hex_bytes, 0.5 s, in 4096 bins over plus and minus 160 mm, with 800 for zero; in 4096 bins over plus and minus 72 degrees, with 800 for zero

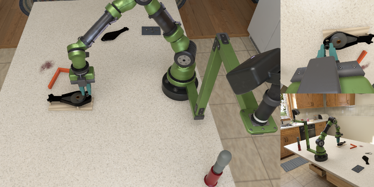R -232 802 683, 0 100 0, -99 0 -12, 16. Camera 891, 0 77 64, 100 0 0

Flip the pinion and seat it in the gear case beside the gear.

80680482E800800800FF8
